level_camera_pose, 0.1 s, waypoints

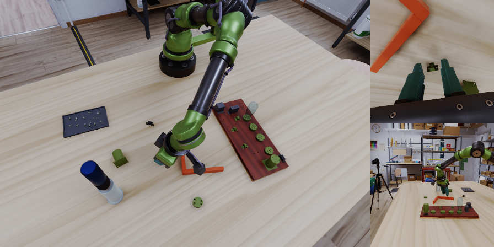R -33 556 252, -30 94 17, -48 1 -88, 31. Camera 588, 6 83 56, 100 -7 0
R492639313470594517452501412031

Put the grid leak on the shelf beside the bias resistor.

R492640313470594517451500413015
